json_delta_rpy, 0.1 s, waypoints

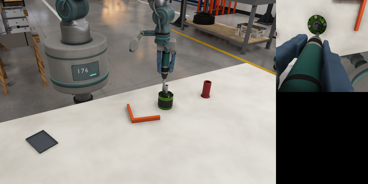R 450 283 185, 0 2 -100, -51 -86 -2, 35. Base. Camera 1274 -270 635, -77 40 -50, 46 89 1

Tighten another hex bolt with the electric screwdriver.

{"arm": {"position": {"x": 0.1, "y": -0.1, "z": -3.0}, "rotation": {"roll": 0.3, "pitch": 0.1, "yaw": 0.1}, "grip": 0.28}, "base": {"forward": 0.0, "left": -0.8, "turn_left": 0.0}}
